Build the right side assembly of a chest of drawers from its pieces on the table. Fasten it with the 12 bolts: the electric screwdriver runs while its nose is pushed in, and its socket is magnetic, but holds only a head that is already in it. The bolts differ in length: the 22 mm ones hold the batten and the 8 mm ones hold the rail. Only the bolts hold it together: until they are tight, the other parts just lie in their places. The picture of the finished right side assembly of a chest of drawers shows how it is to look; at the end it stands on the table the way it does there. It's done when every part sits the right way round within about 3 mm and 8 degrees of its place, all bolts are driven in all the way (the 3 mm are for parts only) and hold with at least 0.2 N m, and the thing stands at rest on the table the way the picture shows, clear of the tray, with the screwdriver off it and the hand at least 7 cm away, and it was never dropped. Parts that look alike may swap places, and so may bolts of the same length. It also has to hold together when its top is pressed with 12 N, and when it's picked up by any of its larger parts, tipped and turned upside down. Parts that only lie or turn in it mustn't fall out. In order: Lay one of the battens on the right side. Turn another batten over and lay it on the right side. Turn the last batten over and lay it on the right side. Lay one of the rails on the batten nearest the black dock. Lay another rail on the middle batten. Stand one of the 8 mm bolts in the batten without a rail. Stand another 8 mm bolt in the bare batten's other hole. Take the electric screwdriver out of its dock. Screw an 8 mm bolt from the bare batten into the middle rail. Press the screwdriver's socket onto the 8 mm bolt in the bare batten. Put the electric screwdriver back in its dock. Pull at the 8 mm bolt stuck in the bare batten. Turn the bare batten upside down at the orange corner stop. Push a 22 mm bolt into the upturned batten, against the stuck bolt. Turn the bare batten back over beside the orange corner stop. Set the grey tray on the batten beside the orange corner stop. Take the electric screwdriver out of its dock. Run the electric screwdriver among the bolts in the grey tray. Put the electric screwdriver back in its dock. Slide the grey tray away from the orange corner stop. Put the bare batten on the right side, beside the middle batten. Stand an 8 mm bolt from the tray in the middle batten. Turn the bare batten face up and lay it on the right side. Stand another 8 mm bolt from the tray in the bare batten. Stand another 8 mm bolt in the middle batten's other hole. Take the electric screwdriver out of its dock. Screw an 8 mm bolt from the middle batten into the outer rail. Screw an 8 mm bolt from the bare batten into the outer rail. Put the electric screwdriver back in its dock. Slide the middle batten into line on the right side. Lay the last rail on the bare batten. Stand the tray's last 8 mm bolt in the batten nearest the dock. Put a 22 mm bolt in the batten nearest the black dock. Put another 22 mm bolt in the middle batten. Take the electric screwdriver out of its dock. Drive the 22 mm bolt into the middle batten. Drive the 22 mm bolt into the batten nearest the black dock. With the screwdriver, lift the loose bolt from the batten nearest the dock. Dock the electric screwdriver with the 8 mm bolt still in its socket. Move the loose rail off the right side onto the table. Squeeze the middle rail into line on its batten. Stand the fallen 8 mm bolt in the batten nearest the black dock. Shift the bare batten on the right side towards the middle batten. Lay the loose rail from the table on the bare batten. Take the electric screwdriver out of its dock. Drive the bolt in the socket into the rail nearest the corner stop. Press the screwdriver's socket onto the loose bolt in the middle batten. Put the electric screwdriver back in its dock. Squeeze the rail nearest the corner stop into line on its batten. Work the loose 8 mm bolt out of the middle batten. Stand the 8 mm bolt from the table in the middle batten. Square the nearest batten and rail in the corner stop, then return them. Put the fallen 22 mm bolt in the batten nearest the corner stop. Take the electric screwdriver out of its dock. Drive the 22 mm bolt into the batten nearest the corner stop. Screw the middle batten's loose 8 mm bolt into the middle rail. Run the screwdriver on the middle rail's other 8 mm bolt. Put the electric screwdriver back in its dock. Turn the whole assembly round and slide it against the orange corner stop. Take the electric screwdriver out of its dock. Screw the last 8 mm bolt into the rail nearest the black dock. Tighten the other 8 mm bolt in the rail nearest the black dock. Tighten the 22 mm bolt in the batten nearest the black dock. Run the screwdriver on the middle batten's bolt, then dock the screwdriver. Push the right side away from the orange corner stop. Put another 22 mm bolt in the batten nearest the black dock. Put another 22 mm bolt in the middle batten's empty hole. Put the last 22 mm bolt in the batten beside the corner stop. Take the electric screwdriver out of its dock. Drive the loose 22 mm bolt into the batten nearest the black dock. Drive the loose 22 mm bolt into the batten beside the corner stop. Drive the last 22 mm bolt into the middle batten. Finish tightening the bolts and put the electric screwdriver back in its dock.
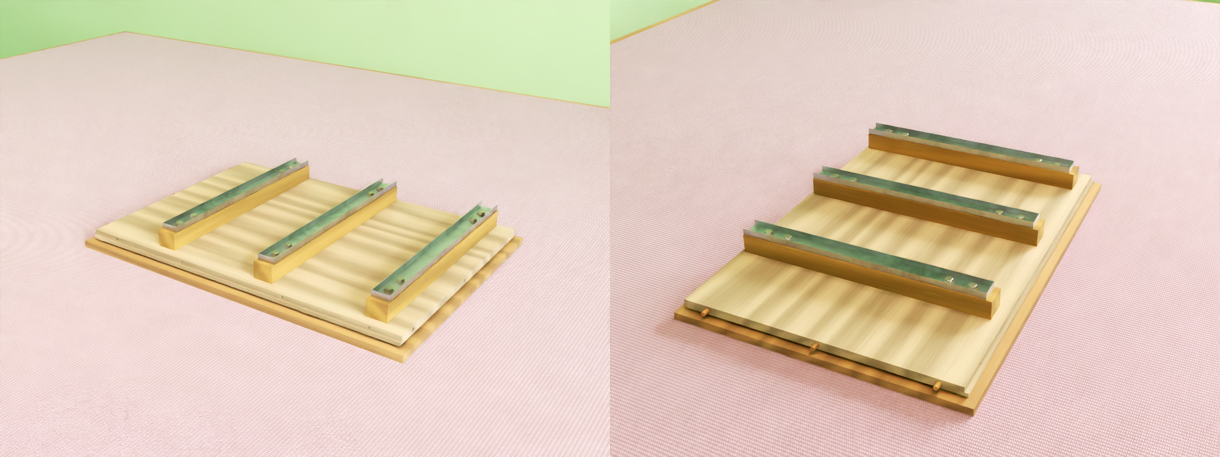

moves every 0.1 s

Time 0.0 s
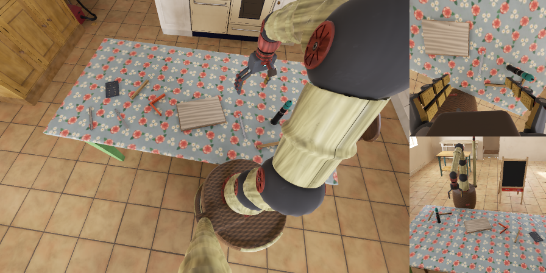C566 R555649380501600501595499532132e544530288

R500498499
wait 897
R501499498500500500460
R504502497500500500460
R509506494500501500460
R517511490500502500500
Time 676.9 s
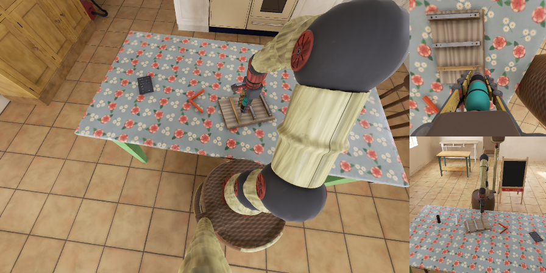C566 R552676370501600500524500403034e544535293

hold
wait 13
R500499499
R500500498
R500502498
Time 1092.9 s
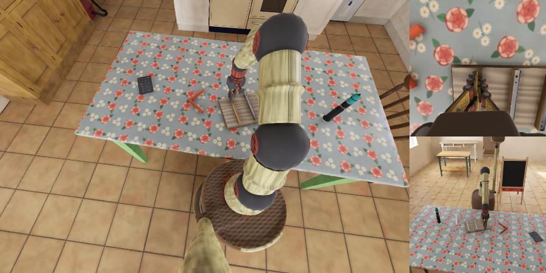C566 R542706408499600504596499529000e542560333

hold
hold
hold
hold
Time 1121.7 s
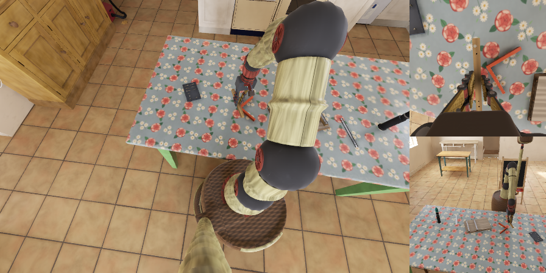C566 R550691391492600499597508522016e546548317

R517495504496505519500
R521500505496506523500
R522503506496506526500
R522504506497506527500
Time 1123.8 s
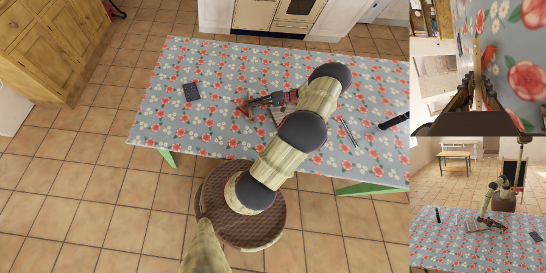C566 R574709397409542504542591498016e598598341

hold
R499499499
R500500499
R500501499
R499500499
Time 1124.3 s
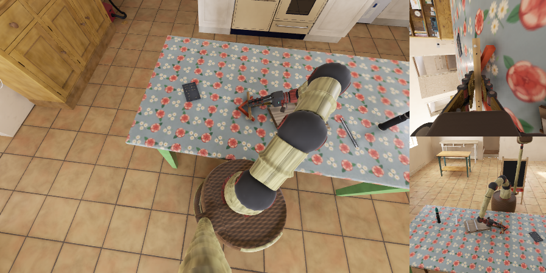C566 R574709397409542504541591498016e598598341

R499498499
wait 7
R499499499
R499500499
hold
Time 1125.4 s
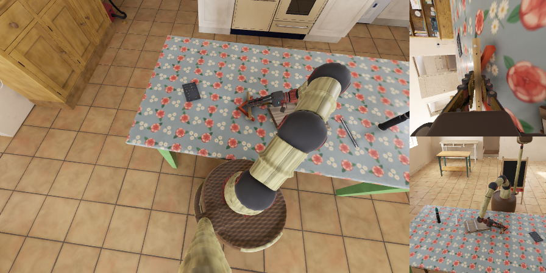C566 R574709397409542504541591498016e598598341

R499500499500500500515
hold
hold
hold
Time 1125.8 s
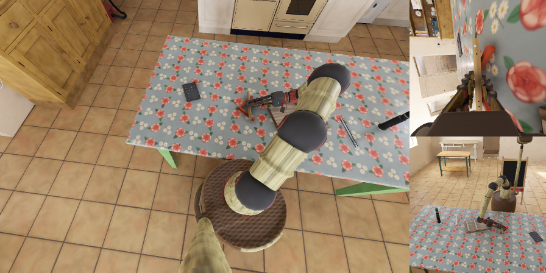C566 R574710397409541504541591498020e598599341

hold
hold
R500497498
R501497499
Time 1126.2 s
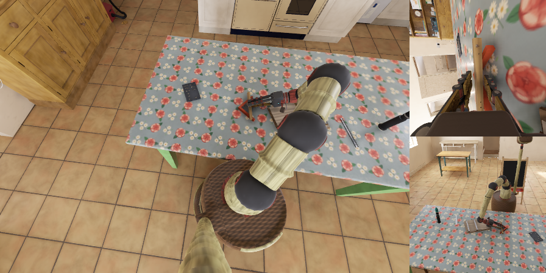C566 R574710397409541504541591498031e598599341

R503497499
R505496499
R506494498
R507493498500500498500
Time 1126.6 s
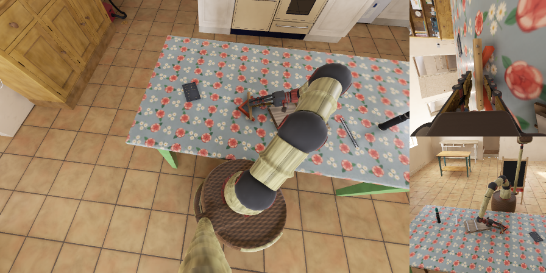C566 R576709397409541504541591498031e599598341

R508492499500500496514
R506490499500500492500
R503489499499500487500
R498488499499500480500
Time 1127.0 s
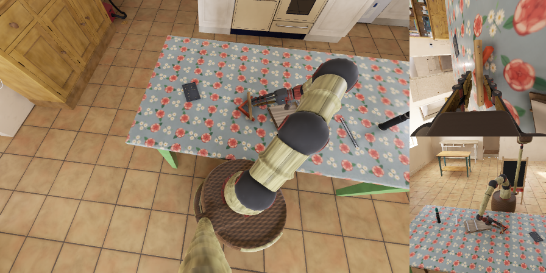C566 R578706397414552504551586498031e596591338

R495488500499500475500
R494487500499499472500
R494487500498499471500
R493488500498500470500
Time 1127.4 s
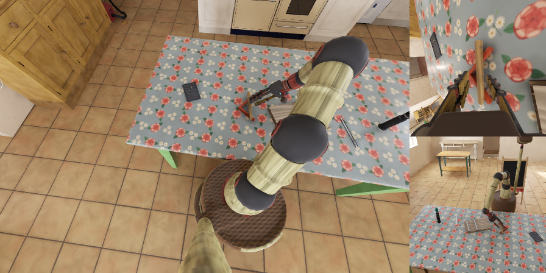C566 R577701398440580503580560497045e581570332

R492489499498500470500
R492490498498499471500
R492490499499499472500
R493491500499500476500
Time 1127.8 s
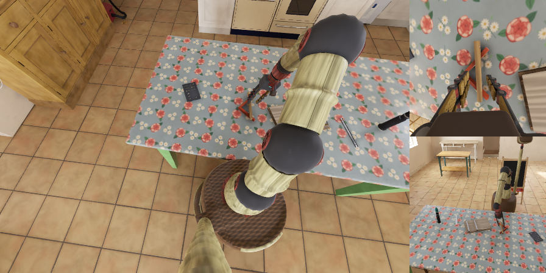C566 R574697398479598501598522496045e564556326

R494492500499500481500
R496495499499500486500
R497496498500500491500
hold
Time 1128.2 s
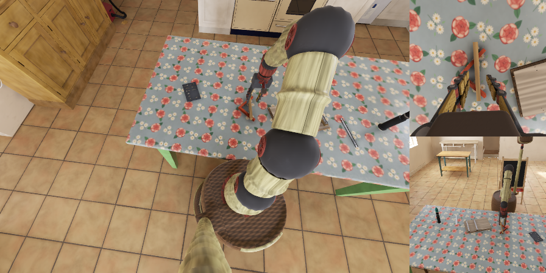C566 R572695398499600501600501496045e556552324

hold
hold
R499499499
hold
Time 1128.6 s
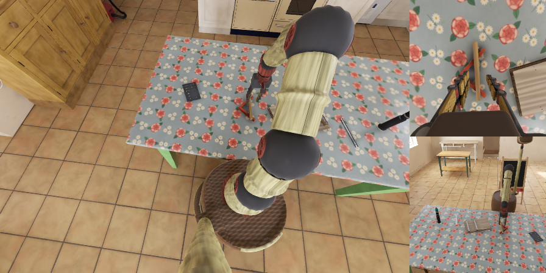C566 R572695398501600501600500496045e555552324

hold
hold
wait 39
R500499499500500500488
R499502499
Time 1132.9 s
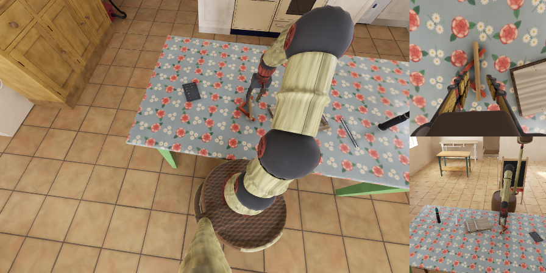C566 R572695398500600501600500496045e555553324

R499505499
R499509499500499500500
R499512498
R499515498500499500487
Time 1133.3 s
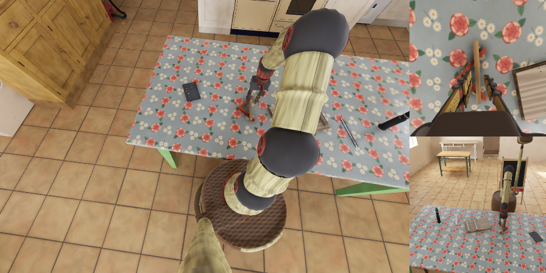C566 R572700398500600501600500497032e556555326

R499515498
R499513498
R499509498
R499505499
